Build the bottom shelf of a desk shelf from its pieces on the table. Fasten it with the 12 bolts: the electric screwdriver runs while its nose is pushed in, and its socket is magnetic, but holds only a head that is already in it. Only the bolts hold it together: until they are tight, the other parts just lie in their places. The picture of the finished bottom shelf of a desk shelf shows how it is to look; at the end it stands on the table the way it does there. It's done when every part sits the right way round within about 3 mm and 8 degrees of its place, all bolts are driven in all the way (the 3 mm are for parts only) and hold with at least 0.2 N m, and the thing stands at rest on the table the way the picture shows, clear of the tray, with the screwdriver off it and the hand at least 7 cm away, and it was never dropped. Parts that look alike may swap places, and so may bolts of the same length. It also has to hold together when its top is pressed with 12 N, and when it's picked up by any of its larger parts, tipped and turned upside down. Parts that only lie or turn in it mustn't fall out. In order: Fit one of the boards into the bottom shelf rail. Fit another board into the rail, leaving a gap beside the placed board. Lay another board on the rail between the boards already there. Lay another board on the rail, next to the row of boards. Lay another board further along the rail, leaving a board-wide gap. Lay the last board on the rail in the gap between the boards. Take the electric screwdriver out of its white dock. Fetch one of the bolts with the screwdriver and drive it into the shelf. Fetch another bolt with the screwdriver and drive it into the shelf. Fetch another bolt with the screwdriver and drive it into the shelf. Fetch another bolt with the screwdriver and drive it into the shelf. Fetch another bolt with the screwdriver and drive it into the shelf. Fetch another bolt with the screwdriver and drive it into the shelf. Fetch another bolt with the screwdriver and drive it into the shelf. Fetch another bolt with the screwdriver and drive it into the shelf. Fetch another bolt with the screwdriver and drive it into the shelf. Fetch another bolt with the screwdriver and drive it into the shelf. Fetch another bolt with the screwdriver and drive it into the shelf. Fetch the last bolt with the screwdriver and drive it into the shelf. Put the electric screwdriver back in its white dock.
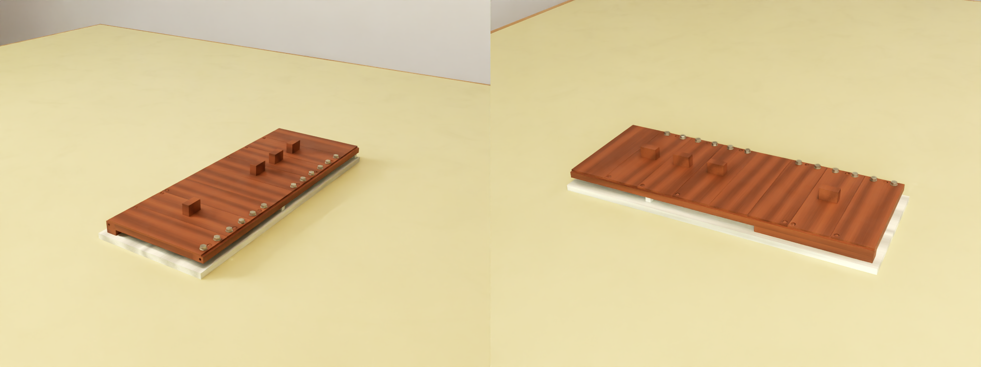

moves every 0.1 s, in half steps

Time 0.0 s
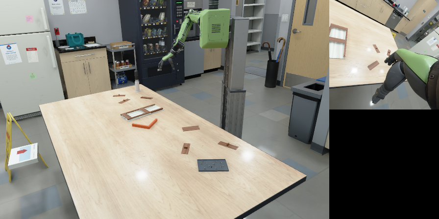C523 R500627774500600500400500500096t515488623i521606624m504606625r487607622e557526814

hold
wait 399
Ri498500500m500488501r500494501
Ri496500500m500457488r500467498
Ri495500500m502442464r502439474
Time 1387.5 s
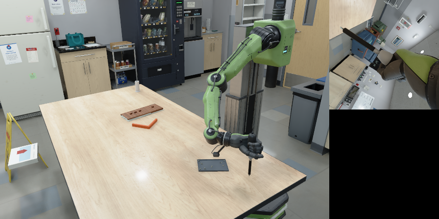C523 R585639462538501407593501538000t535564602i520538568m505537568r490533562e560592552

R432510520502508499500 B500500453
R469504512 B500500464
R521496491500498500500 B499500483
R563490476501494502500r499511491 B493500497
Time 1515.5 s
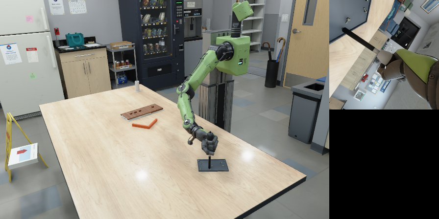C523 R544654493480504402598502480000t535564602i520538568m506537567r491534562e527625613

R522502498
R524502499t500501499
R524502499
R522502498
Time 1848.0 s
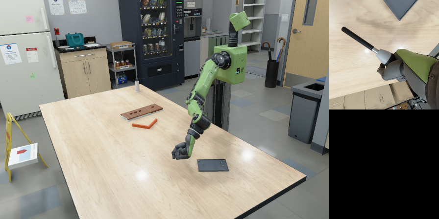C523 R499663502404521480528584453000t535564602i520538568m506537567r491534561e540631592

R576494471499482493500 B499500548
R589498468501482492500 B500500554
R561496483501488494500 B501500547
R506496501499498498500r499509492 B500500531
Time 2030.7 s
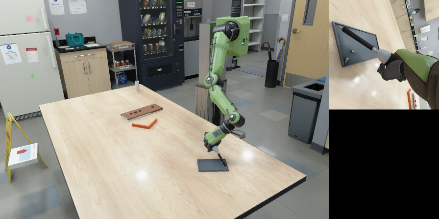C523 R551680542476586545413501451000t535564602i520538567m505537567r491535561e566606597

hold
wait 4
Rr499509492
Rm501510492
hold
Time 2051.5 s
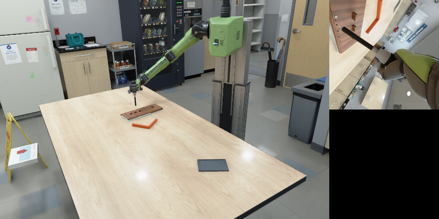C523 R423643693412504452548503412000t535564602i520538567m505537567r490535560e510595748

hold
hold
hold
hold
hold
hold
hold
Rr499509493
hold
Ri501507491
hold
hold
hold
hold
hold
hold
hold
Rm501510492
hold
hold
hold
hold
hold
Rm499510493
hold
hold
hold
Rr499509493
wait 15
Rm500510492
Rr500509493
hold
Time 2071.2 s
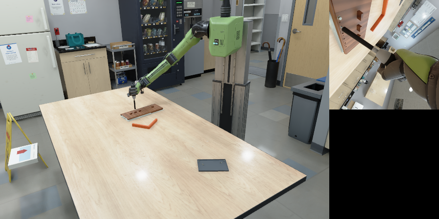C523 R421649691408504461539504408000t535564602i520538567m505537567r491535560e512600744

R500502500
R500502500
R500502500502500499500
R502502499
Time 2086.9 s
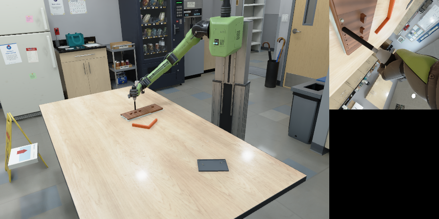C523 R423650687407503462538516409000t535564602i520538567m505537567r490535560e514600746

R519502470525498516500
R519504470525498516500
R518506471525500516500
R518506471525502516500
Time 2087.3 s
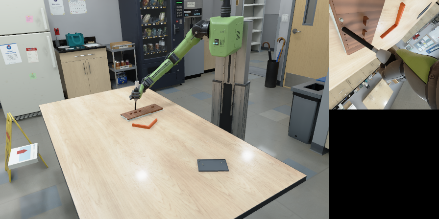C523 R427651680407499463534537413000t535564602i520538567m505537567r490535560e516600748

R516508472522502516500
R514508476520500512500
R510502487513500507500
R504494495505498504500
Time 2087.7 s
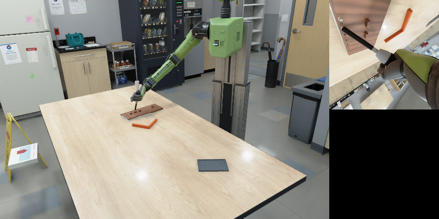C523 R429652676407497463531549419000t535564602i520538567m505537567r490535560e518602749

R497486500
R493484501i501507491
R493488501
R497494500500502500500
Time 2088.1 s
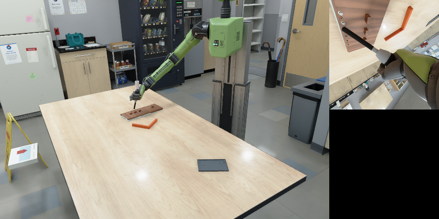C523 R428650676407496463531549419000t535564602i520538567m505537567r490535560e517601750

R500496500
hold
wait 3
R500498500
hold
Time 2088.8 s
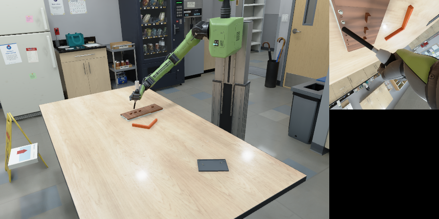C523 R427650676407496463530550419000t535564602i520538567m505537567r490535560e517601749

hold
hold
hold
hold
Ri500507491
hold
R503498500
hold
hold
hold
hold
hold
hold
hold
hold
Ri501506491
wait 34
Rm501510493
hold
hold
hold
Rm500510492
hold
hold
Rm499510493
hold
hold
hold
hold
hold
hold
hold
hold
hold
hold
hold
hold
hold
hold
hold
hold
hold
hold
hold
hold
hold
hold
hold
hold
hold
hold
hold
hold
hold
hold
hold
hold
hold
Rm500510493
hold
hold
hold
hold
hold
hold
hold
hold
hold
hold
hold
Rm500510492
hold
hold
Rr499510494
hold
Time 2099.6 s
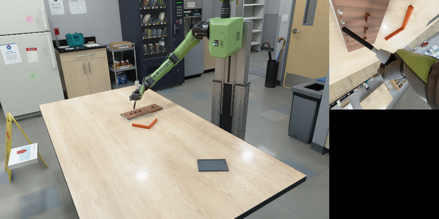C523 R428650676407496463530550419000t535564602i520538567m506537566r490535560e517601749

hold
hold
hold
hold
hold
hold
Rm500510493r499509493
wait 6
R494494489500504500500
R479490473501510502500
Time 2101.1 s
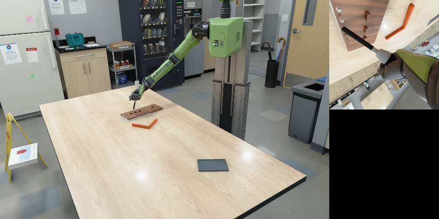C523 R426649675406495465528550418000t535564602i520538567m506537567r490535560e517601749

R463484453501520504500e495530451
R446478438501528504500
R439470428504530502500
R441470427506530498500
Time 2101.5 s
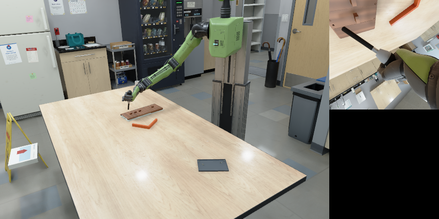C523 R415645662402493483511552415000t535564602i520538567m506537567r490535560e515608734

R444466427508528494500
R449466431510526490500
R456466433510524487500
R463462433509522483500
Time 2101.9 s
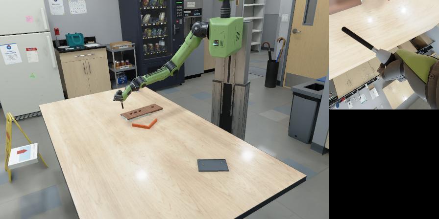C523 R404639651400498500499556417000t535564602i520538567m506537567r490535560e509611713

R470460432512520480500
R477458432513516477500
R484456434514512476500
R490450435515510473500
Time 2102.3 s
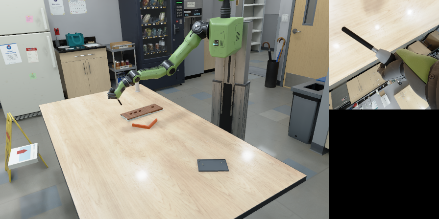C523 R398630636402514513499565424000t535564602i520538567m506537567r490535560e503605693

R496446437515508471500
R502442438515504471500
R509436443517500469500
R515432448518498468500
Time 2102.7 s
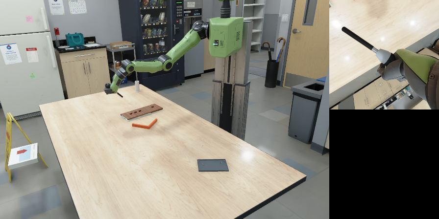C523 R398618624407532518512573432000t535564602i520538567m506537567r490535560e497592675

R520438457515496471500
R518450468512496476500
R512470480506498485500
R504486492
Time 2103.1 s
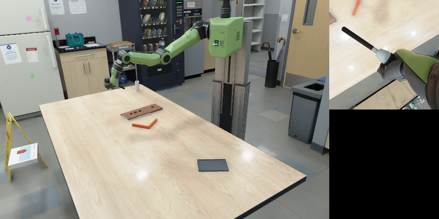C523 R401610619412543519524575438000t535564602i520538567m506537567r490535560e494579665

R502498499
hold
hold
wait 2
B500500502
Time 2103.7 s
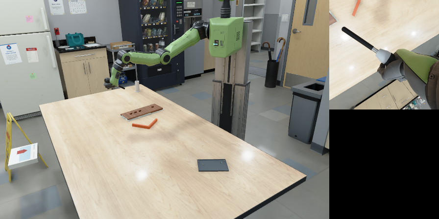C523 R401610619412543519524575438000t535564602i520538567m506537567r490535560e494578665

R504498492499498498500m500510492 B500500508
R512498476499494498500 B500500517
R521496456499490498500i500507491 B500500529
R530496441498488497500 B500500539
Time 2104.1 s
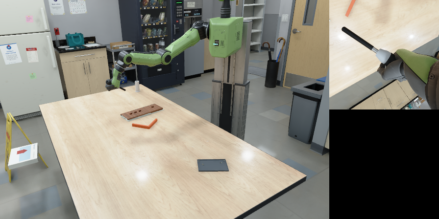C523 R407610606411544512529574440000t535564602i520538567m506537566r490535560e496578658

R534496436498488497500 B500500549
R536498442498488497500 B500500557
R534496449496490498500 B500500565
R536498455498490497500m499510493 B500500571
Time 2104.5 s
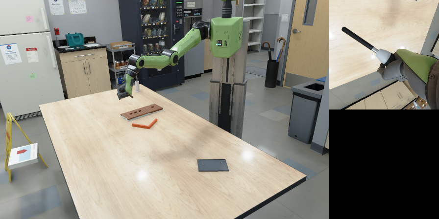C523 R431610564411545489544573447000t535564602i520538567m506537566r490535560e507575636

R533498461498492497500 B500500575
R531498468499492498500 B500500579
R527498476499494498500 B500500582
R522496483499494498500r500509493 B500500583
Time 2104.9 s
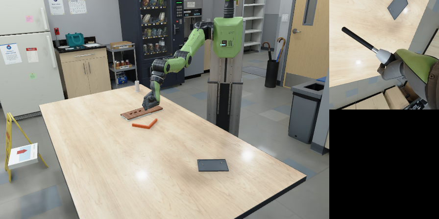C523 R472611522419546464557572461000t535564602i520538567m505537566r490535560e525573612

R517496489i501506491 B500500583
B500500581
R500496503m500510493 B500500577
R488496507502502499500 B500500573
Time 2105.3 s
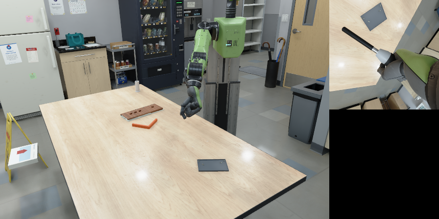C523 R512610497429546447565572475000t535564602i520538567m505537566r491535560e547573596

R479498512502504499500 B500500566
R471498512500506500500m500510493 B500500559
R463498514500508500500 B500500550
R453498514501508502500r499509493 B500500541
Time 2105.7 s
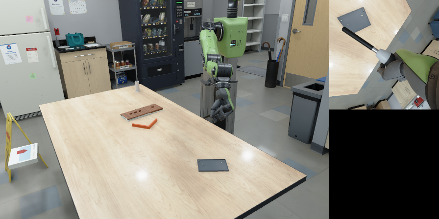C523 R547610484437545436567572485000t535564602i520538567m505537566r491535560e562574588

R447498516501510502500 B500500532
R442498517501510502500 B500500522
R438498515501512502500 B500500511
R435498515501512502500
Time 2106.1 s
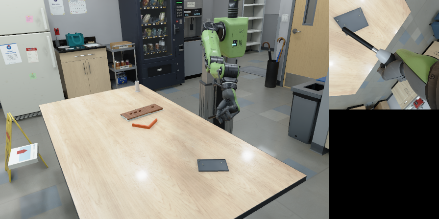C523 R549610483436544437566574485000t535564602i520538567m505537566r491535560e564577586

R443496514501510502500
R461498512501508502500
R482498506
hold
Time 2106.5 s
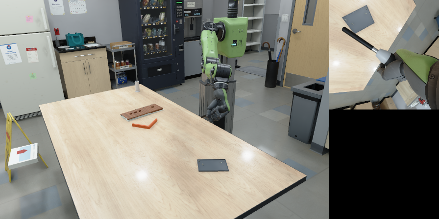C523 R540610486432543441564575482000t535564602i520538567m505537566r491535560e559578587

R501498502
hold
Rr499510494
hold
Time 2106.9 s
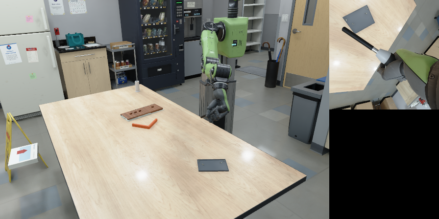C523 R540610486431543441563575481000t535564602i520538567m505537566r491535560e559579587

hold
R501498502
hold
R501500502
R503508500
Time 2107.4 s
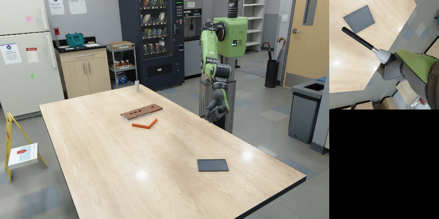C523 R539611486431543441563575481000t535564602i520538567m505537566r491535560e559579587

R503522500e502522499
R503536500e502542499
R503550500e500556497
R502556499e500560497
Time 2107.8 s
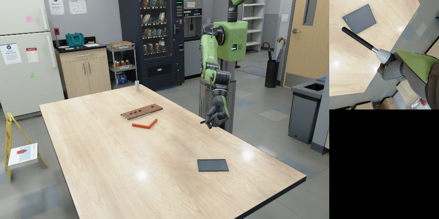C523 R540620486431543441563575481000t535564602i520538567m505537566r491535560e559586588

R502564499e500568497
R503564500e502572496
R503560500e501576494
R503556498e501574492
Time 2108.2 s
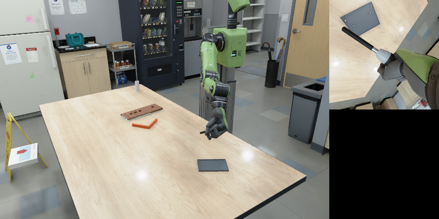C523 R540633486431542441563575481000t535564602i520538567m505537566r491535560e559598589

R502548496e501568489
R503536498e501560489
R503520498e501546489
Re501528489
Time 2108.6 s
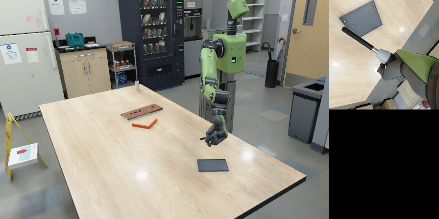C523 R540641486431543441563575481000t535564602i520538567m505537566r491535560e559607588

Rm501510493
Rr498509493
hold
hold
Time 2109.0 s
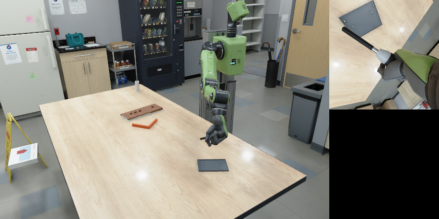C523 R540640486431543441563575481000t535564602i520538567m506537566r490535560e559609587

Rm500510493
Rr499509493
hold
R503504500m499510493
R503518500e502518499
R502534499r500510493e502536499
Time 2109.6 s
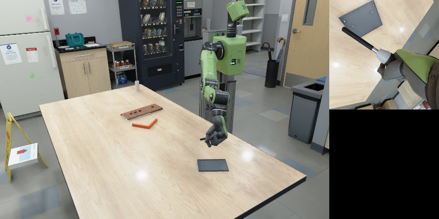C523 R540642486431543441563575481000t535564602i520538567m505537566r490535560e559610587

R500546500e502550499
R502552499e502556499
R503560500e502564499
R503564500e500570497
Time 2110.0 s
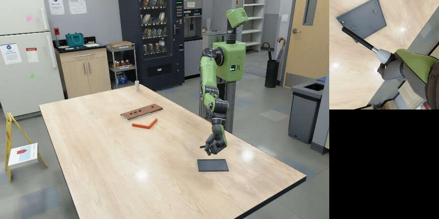C523 R540654486431543441563575481000t535564602i520538567m505537566r491535560e559621588

R502566499e502572496
R502560499m500510494e501574494
R503550498r499509494e501568492
R503538498e503560490
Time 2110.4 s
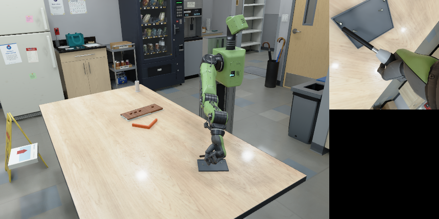C523 R539667486431542441563575481000t535564602i520538567m505537567r491535560e559633589

R503526498e503546490
Re501530492
hold
Rm500510493
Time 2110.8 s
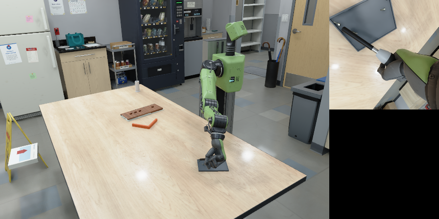C523 R540671486431543441563575481000t535564602i520538567m505537567r490535560e559639587

hold
hold
hold
hold
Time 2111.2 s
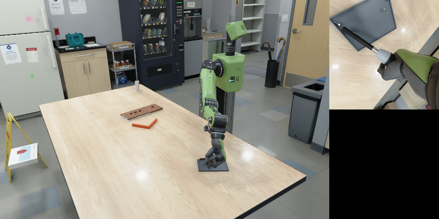C523 R540670486431543441563575481000t535564602i520538567m506537567r490535560e559639587

hold
hold
hold
hold
hold
hold
hold
hold
hold
hold
hold
hold
Rr499509493
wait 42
R504500502500498500500m499510492
R508502501497496502500
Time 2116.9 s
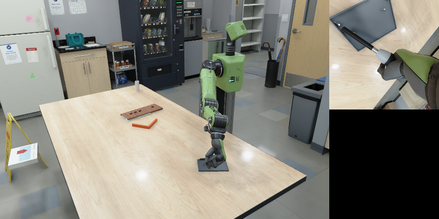C523 R540671486431543441563575481000t535564602i520538567m505537566r490535560e559639588

R508506501
R507508499m500510493
R504510499
R504512499r500510494
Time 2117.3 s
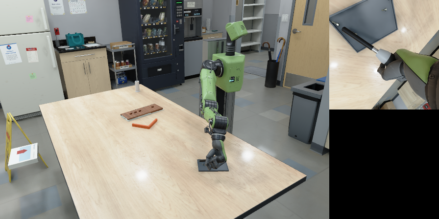C523 R541672486432541439563576481000t535564602i520538567m505537566r490535560e559641589

R504510499
R503506500
R501504502500500500500
R500502503
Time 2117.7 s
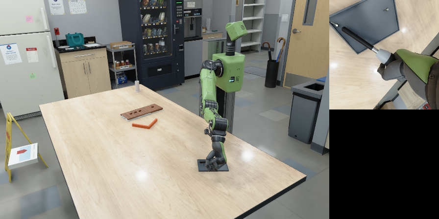C523 R541674486432541439563576481000t535564602i520538567m505537566r491535560e559642589

Rm500510493
R501500504r499509493
hold
hold
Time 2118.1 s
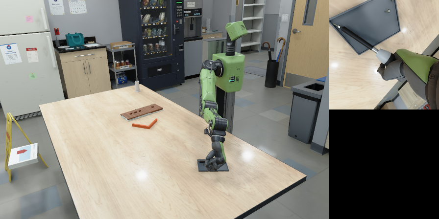C523 R540675487432541439562576481000t535564602i520538567m505537566r491535560e559643589

R502498499
hold
hold
hold
hold
Rr499509493
hold
hold
hold
hold
hold
hold
hold
hold
hold
hold
Ri501507491m501510493
hold
hold
Rm500510493
hold
hold
hold
hold
Rm499510493
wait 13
Rm500510494
hold
hold
hold
hold
hold
hold
Rm501510493
hold
hold
Rm500510493
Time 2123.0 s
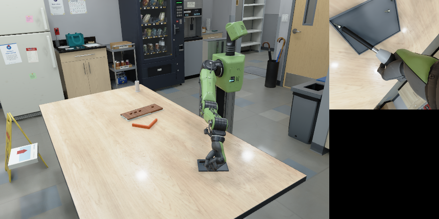C523 R540675487432541439562576481000t535564602i520538567m505537567r490535560e559643589

hold
hold
hold
hold
Rm499510493
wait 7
Rm500510493
R503496498
R505488496
R505482494
R505486496
